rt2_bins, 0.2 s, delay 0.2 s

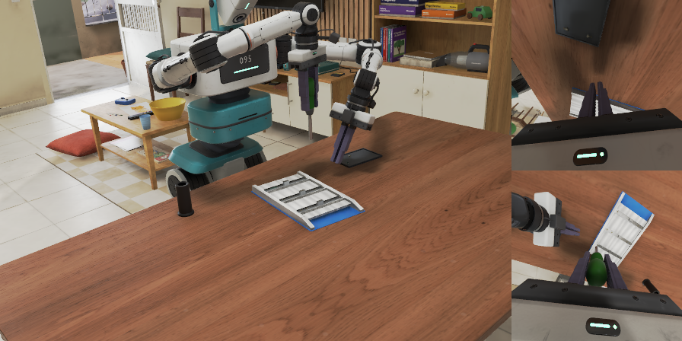R 423 10 258, 1 0 -100, 21 -98 0, 35. L 434 108 59, -12 -39 -91, 95 23 -22, 6. Base. Camera 1553 -1097 722, -73 57 -39, 64 77 -7

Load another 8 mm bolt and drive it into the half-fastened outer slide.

0 128 128 128 128 128 128 255 120 141 127 132 117 81 237 128 128 128
